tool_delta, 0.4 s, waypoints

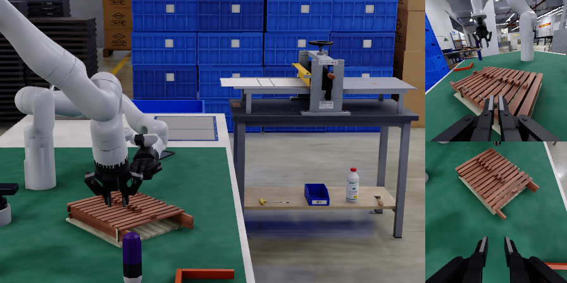R -223 497 1439, -1 86 50, 100 0 2, 28. L -225 582 1872, -12 18 -97, -98 13 15, 6. Camera 669, 0 24 97, 100 0 0

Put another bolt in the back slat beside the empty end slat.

R500500500 L496503513498502495499
